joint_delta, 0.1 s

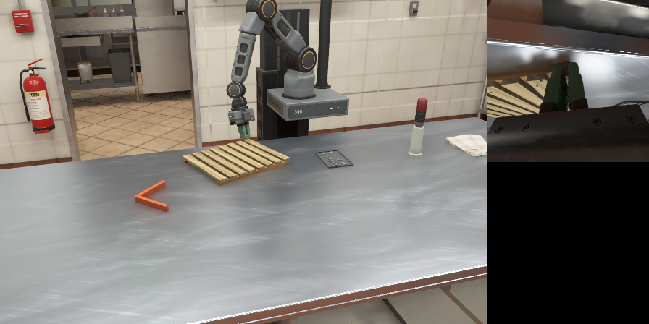R joints 68 38 125 49 26 -135, 247 -310 39, 29 11 -95, -35 94 0, 6. Torso joints 496. Base. Camera 1879 -716 638, -89 22 -40, 25 97 -2

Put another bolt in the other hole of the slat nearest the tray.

R520513498562522421494 B500500500
